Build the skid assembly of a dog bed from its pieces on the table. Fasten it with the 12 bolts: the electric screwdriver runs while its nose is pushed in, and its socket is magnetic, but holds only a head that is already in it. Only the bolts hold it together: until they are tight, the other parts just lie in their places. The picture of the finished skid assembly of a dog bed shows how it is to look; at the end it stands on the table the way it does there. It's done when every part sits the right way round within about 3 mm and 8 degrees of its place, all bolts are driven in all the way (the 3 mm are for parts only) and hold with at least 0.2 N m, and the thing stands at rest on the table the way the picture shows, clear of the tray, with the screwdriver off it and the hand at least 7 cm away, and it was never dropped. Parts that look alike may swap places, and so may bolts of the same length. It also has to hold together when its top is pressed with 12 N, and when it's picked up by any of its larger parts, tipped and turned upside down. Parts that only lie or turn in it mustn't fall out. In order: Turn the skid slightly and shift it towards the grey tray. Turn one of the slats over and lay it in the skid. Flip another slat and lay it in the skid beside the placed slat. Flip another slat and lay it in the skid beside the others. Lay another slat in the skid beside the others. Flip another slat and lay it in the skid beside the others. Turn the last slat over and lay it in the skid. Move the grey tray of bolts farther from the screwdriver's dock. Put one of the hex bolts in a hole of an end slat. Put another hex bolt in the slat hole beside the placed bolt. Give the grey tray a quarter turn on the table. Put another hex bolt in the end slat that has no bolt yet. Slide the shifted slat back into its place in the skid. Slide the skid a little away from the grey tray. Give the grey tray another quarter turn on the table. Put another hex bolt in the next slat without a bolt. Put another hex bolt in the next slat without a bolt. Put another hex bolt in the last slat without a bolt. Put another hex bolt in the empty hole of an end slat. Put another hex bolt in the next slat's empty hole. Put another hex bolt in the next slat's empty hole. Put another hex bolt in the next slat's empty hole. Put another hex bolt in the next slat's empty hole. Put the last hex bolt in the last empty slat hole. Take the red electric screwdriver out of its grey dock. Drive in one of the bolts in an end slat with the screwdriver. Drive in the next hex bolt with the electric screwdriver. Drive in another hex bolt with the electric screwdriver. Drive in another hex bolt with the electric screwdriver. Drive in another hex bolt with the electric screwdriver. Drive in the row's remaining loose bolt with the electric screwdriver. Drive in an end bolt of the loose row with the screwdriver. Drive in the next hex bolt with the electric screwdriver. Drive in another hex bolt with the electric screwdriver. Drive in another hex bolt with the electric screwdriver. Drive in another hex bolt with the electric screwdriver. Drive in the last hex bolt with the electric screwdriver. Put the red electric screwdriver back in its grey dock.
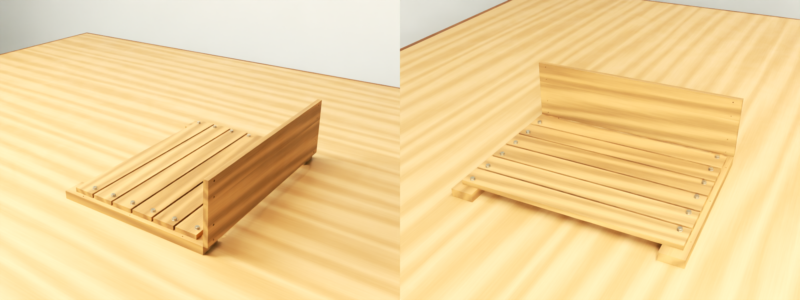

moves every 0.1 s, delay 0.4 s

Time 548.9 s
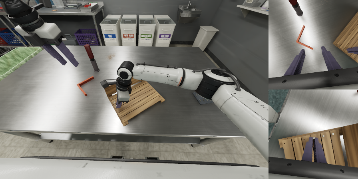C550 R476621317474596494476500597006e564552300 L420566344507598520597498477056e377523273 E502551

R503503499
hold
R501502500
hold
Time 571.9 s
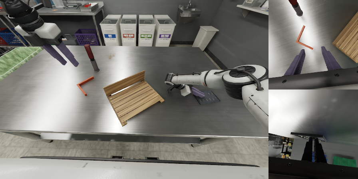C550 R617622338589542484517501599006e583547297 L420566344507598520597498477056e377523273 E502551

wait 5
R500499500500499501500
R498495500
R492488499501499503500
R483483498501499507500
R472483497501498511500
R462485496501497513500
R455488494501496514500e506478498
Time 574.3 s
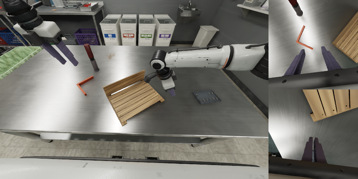C550 R554608330545589501497500600006e587528297 L420565344507598520597498477056e377523274 E502551

R449499492499496515500 Le499497499
R448500492499496515500
R448502491498496514500e485508504
R448499492498496514500
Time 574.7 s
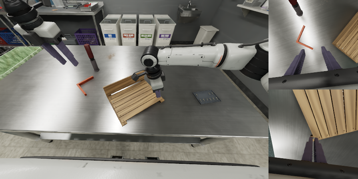C550 R531609327526597502491501600006e581531299 L419566344507598520597498477056e377523273 E502551

R448500491498496514500
R448501491498496515500
R447502491498496515500e484512502
R451505492498497513500
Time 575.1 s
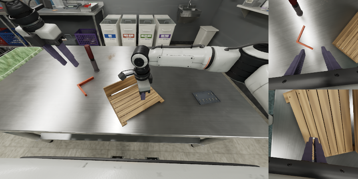C550 R508609323504600500485500599006e575534301 L420566344507598520597498477056e377523273 E502551

R458507493498497511500
R468507495498498509500
R479506497499499506500
R489503498
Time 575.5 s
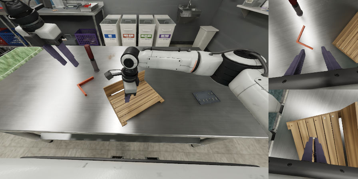C550 R485610319484599496479500598006e567539302 L419566344507598520597498477056e377523273 E502551

hold
hold
R501501501
hold
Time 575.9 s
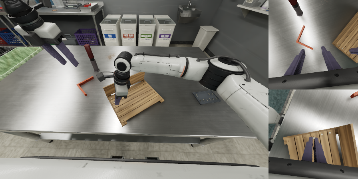C550 R474612317475597494477500597006e563543301 L420566344507598520597498477056e377523273 E502551

hold
hold
hold
hold
hold
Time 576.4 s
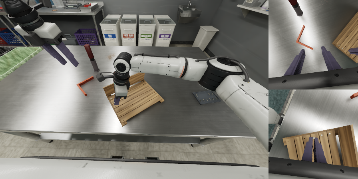C550 R474613318475597494477500597006e563543301 L420566344507598520597498477056e377523273 E502551

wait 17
R500503500
R500509499
R500514499
R500515500
R500514500
R500510500
R500506501
hold
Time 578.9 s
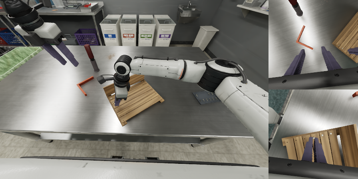C550 R474617317475597494477500597006e562546301 L420566344507598520597498477056e377523273 E502551

R500503501500500500500
R499503501
R499503500e498497500
R499503498
